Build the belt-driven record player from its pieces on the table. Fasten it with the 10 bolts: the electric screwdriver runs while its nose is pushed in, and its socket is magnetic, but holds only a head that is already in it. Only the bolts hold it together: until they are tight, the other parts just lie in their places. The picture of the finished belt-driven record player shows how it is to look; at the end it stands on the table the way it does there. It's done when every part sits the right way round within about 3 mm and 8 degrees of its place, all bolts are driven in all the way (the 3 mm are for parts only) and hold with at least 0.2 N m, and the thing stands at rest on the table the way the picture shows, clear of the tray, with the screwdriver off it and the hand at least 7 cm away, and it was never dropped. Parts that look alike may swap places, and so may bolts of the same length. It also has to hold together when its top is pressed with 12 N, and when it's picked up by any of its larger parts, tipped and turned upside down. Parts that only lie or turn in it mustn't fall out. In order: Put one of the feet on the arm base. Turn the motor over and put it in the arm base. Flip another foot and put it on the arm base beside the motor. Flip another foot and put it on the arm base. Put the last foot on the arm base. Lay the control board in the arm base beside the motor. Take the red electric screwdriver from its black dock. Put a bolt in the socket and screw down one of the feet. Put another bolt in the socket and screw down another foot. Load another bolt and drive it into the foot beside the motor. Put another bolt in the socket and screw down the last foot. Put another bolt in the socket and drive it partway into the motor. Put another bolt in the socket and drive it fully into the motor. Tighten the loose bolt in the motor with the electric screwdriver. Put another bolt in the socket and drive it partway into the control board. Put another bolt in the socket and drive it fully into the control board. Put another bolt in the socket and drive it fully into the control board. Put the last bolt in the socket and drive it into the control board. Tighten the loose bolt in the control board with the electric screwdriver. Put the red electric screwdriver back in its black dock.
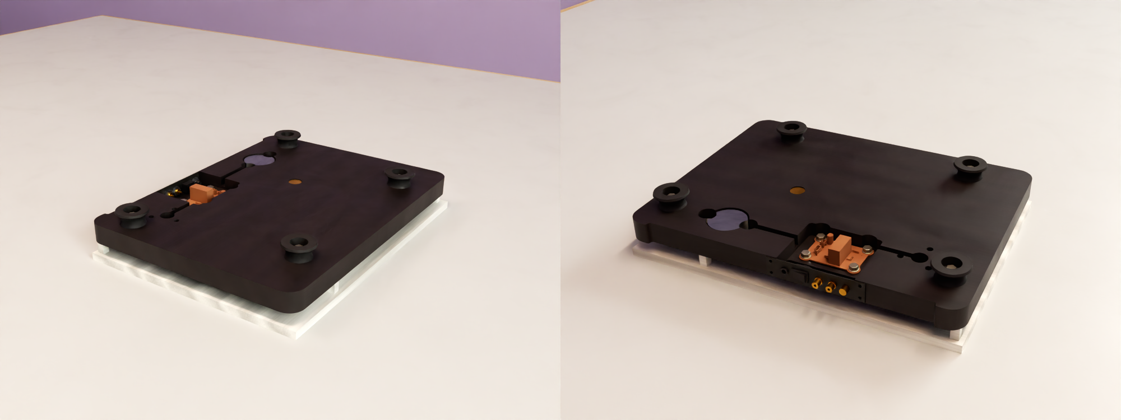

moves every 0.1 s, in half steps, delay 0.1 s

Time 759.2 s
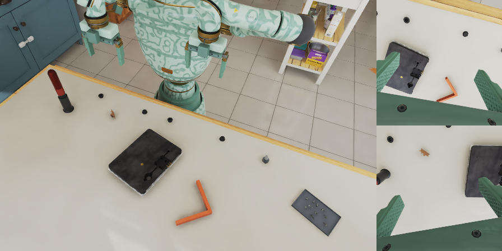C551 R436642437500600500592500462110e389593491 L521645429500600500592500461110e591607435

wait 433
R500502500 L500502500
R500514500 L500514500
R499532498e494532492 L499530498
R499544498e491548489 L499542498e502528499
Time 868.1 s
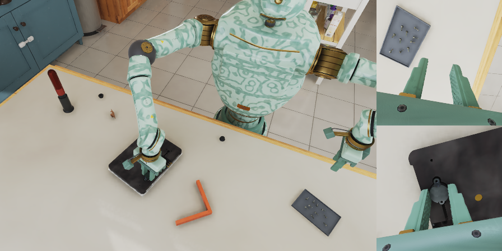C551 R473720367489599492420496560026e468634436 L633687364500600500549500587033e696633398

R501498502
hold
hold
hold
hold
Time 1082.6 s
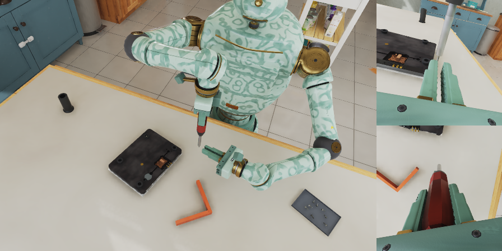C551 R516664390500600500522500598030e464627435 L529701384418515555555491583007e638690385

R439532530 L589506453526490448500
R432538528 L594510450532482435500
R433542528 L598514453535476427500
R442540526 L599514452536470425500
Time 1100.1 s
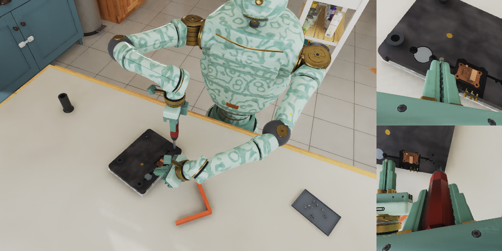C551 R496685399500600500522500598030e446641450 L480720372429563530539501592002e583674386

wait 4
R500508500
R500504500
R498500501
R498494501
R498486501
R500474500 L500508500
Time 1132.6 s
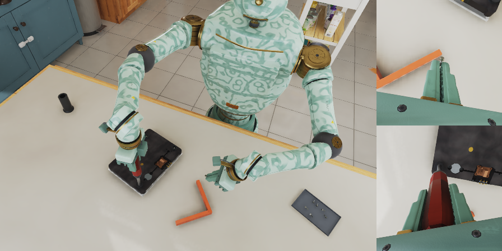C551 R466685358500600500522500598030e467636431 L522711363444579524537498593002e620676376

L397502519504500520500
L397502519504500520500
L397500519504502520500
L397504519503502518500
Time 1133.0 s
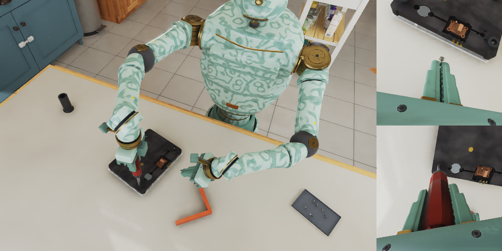C551 R466685358500600500522500598030e467636431 L497711368433569529539499592002e602679380

L399514518502500514500
L416526515502498510500
L440536512
L466534506499498503500
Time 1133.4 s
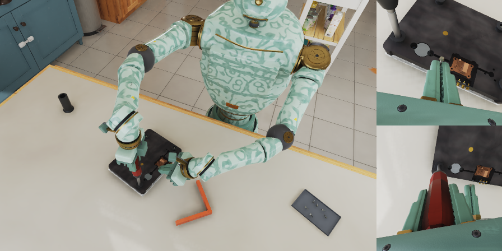C551 R466685358500600500522500598030e467636431 L481717372429564530539500592002e585679388

L485526500
L497516497
L499508498
hold
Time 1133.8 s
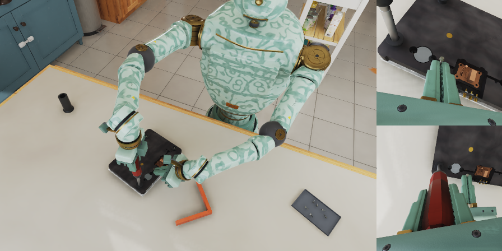C551 R466685358500600500522500598030e467636431 L480720372429564529538500592002e582680389

hold
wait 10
Le501490493
Le505476485
Le505470481
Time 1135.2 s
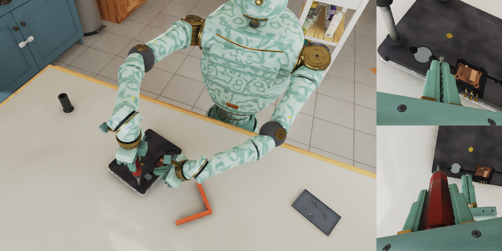C551 R466685358500600500522500598030e467636431 L479719372429563529538501592002e583677388

Le503468481
Le500466485
Le497464488
Le495464489
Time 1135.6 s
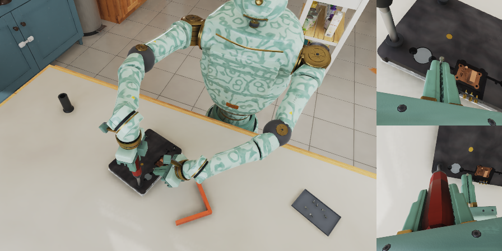C551 R466685358500600500522500598030e467636431 L479719372428563529538501592002e583670385

Le494464492
Le491464493
Le490466496
Le487468499
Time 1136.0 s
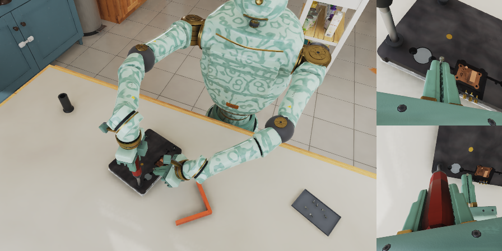C551 R466685358500600500522500598030e467636431 L479719372428563529538500592002e582663383

Le486468502
Le484470504
Le483472505
Le482472508
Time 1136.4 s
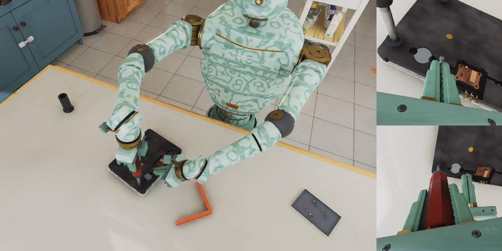C551 R466685358500600500522500598030e467636431 L479719372428563529538500592002e579656384

L503506497e483478507
hold
hold
hold
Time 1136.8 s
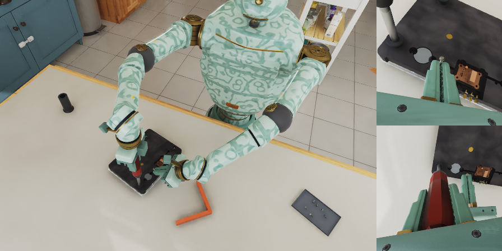C551 R466685358500600500522500598030e467636431 L479719372428563529538500592002e577653385

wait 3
R498508501
R498504501
R500498500
R500490500
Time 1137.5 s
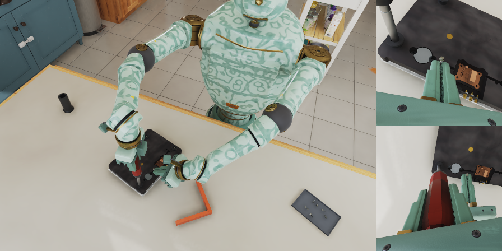C551 R466684358500600500522500598030e467635431 L479719372428563529538500592002e577653385

R500478500
R503464503 L501506497
R517448510 L503490501501502502500
R534440520 L506470504502504506500
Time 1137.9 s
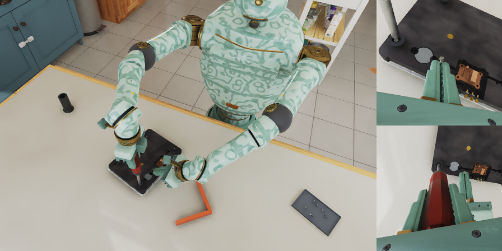C551 R467677359500600500522500598030e468632431 L479719372428563530539500592002e577653384

R554438532 L522446511506506515500
R574442543 L542430524512510523500
R584448547 L566436533517512530500
R585454549 L586454540520514533500
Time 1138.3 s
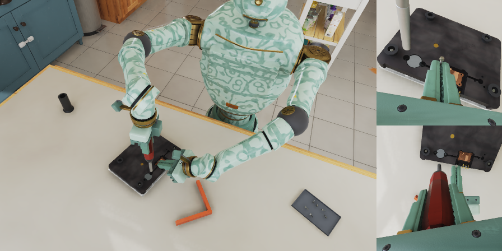C551 R481665367500600500522501598030e464624436 L487707376422549539544500590002e592649376

R588460550 L597470542521516535500
R589462552 L600480543520516537500
R590466556 L601488540519514535500
R592472555 L600492537517512530500
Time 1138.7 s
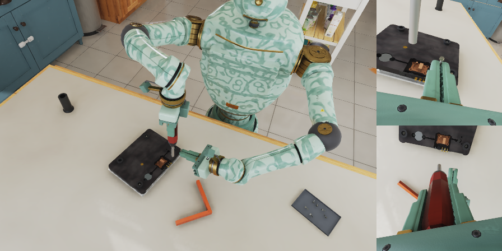C551 R503657379500600500522500598030e464620438 L511702385417519553554500584002e618660371

R589480554 L577496529513508521500
R586490551 L547498520507504512500
R566496540 L522500512
R542500524 L509500507
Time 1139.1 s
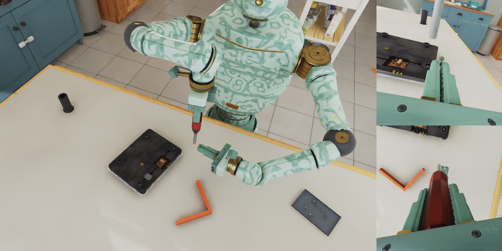C551 R519655388500600500522500598030e467619436 L520701389417510555556501583002e630666373

R522500511 L504500505500502500500
R510500504 L501500502500502500500
R505498502
hold
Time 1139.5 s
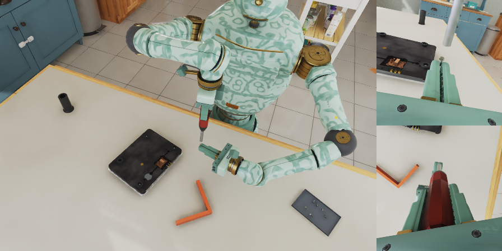C551 R521656389500600500522500598030e468620435 L520701389418510556556501583002e630666373

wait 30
R501498502
R498504501
R498510501
R498516501
